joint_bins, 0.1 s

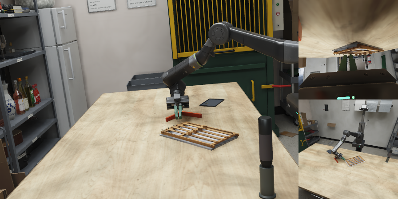R joints 23 80 38 53 94 54, 677 -110 811, 0 87 -48, -100 0 0, 6. Torso joints 479. Base. Camera 612 1558 1312, 11 -97 -24, -99 -9 -11

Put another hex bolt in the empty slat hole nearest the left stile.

125 126 133 129 124 127 12 128 128 128 128
